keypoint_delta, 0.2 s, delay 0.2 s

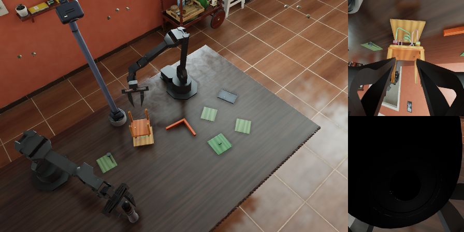R -234 1173 308, 55 78 -31, -50 0 -86, 56. L -242 1153 881, 11 67 -74, 99 0 15, 36. Camera 1317, -3 82 57, 100 3 0

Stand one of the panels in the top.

R481472509502500500502500500 L500500500496500499505500501
